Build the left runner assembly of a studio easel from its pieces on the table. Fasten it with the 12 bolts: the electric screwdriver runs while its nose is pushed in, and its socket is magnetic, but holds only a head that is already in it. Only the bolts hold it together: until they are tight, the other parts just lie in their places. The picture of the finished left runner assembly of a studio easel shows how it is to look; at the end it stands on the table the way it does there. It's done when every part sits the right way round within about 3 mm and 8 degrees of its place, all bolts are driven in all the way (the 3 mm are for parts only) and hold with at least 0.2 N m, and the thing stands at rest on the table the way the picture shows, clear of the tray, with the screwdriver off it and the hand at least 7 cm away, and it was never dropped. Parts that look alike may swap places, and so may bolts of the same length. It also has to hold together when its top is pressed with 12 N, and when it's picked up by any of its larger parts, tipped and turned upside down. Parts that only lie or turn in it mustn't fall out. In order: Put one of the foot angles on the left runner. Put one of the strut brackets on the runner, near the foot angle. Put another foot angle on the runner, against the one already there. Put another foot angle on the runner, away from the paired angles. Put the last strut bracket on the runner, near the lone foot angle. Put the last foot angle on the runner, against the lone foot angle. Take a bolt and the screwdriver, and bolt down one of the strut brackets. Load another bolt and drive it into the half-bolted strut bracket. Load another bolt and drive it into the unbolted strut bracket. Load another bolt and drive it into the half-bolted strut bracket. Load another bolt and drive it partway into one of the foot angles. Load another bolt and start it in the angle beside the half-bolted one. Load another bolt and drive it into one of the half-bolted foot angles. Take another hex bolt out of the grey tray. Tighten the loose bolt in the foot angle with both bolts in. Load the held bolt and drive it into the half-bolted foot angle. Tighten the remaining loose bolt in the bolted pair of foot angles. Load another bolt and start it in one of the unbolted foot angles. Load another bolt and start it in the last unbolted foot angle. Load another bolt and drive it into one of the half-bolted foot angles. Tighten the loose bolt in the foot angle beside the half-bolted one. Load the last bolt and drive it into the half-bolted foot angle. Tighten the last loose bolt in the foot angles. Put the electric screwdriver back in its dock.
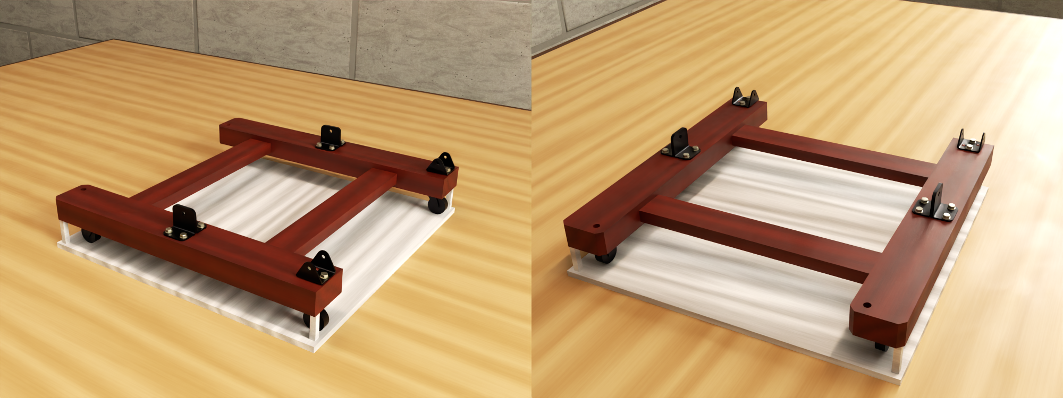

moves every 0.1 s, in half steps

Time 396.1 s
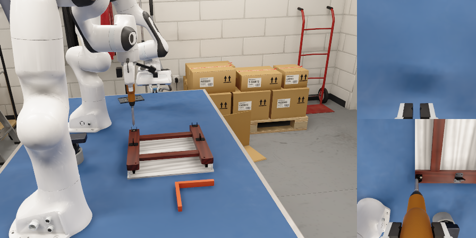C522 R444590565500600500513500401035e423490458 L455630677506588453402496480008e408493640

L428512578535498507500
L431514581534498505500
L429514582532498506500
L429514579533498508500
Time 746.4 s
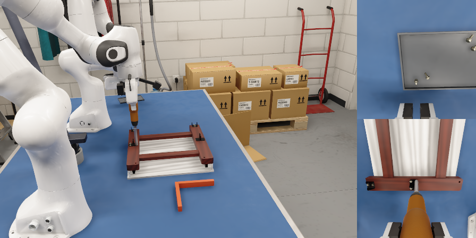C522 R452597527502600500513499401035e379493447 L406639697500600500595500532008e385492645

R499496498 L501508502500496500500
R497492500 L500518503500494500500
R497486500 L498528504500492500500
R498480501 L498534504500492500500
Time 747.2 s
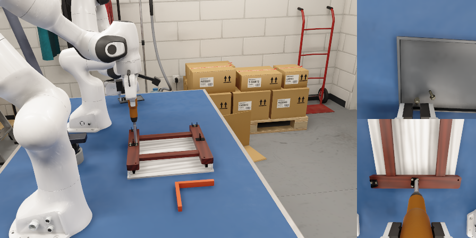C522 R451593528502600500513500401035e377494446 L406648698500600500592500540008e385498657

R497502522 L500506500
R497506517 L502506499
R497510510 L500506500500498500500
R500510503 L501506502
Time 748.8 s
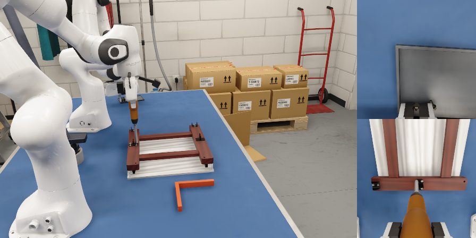C522 R451597532503600498513498401035e382492450 L405650699500600500592500540006e385500660

L498500507
hold
R500508500
L500500500500500500515
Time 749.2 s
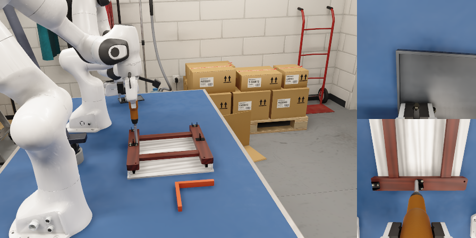C522 R451597532503600498513498401035e383492450 L405650700500600500591500540006e385500660

L500500500500500500503
hold
L502500499
L504500495
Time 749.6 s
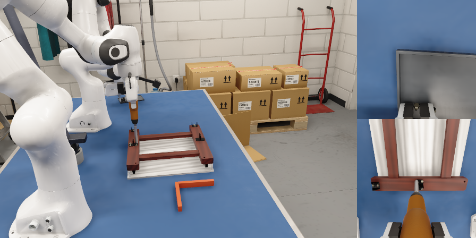C522 R451597532502600498513498401035e383492450 L405650700500600500591500540008e385500660

L504500492
L504500492
L504500492
L504502492
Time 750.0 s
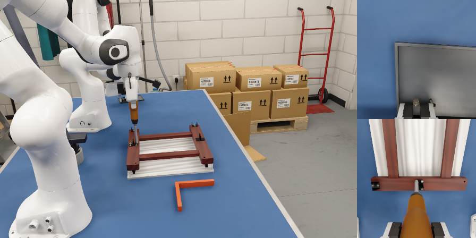C522 R451597532502600498514498401035e383492450 L406650699500600500591500540008e386500659

L501502494
L499502496
L502502499
hold
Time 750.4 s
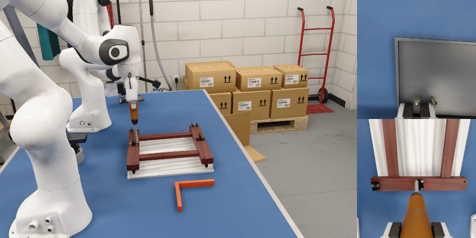C522 R451597532502600498513498401035e383492450 L406650698500600500591500540008e386500660

L501504502
hold
R500498500500500500500 L500500500
hold
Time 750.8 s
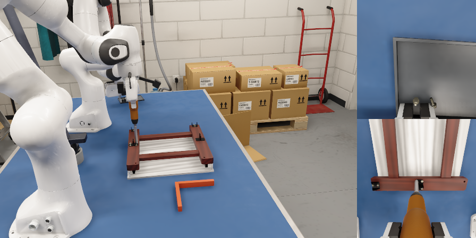C522 R451597532502600498513498401035e383492450 L406650698500600500591500540008e386500660

hold
hold
hold
hold
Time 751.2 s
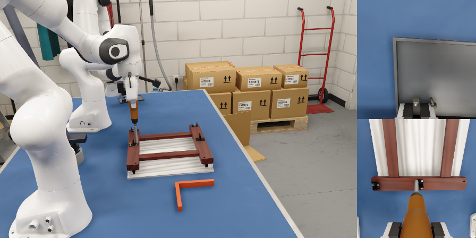C522 R451596532502600498513498401035e382492450 L406650698500600500591500540008e386500660

R499506498
R499510498
R499512498502500499500
R499510498
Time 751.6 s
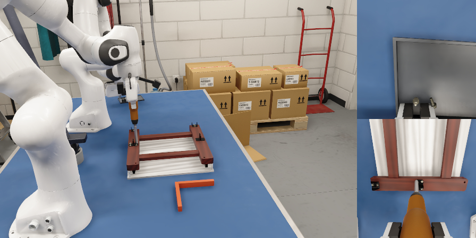C522 R451597532503600498514498401035e383492450 L406650698500600500591500540008e386500660

hold
hold
hold
hold
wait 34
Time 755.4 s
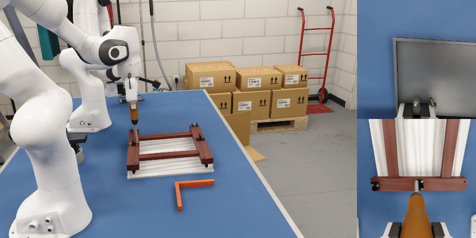C522 R451597532503600498513498401035e383492450 L406650698500600500591500540008e386500660

hold
hold
hold
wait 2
R499506498
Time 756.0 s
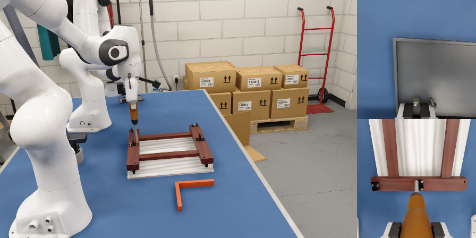C522 R451597532503600498513498401035e383492450 L406650698500600500591500540008e386500660

R497502500 L500502500
R497496500
R499488498 L500504500
R500482497501500502500
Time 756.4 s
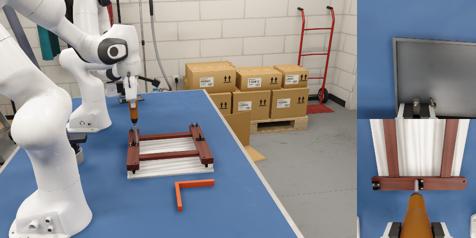C522 R451596531503600499513498401035e381493449 L406650698500600500591500540008e386500660

R500468500
R500462503
R501466504
R504472509
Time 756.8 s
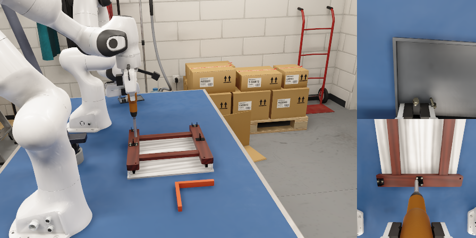C522 R451589532503600499513498401035e378494447 L406650698500600500591500540008e386500660

R515464524
R526452543
R536448558
R542450571
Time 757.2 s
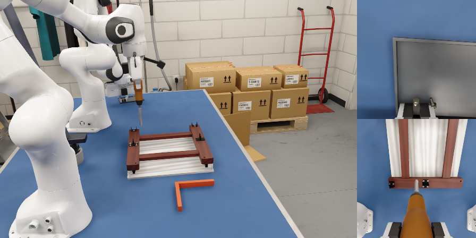C522 R457579542503600498513498401035e384492450 L406650698500600500591500540008e386500660

R548454579503500500500
R550460578e597486530
R540470565
R528478551
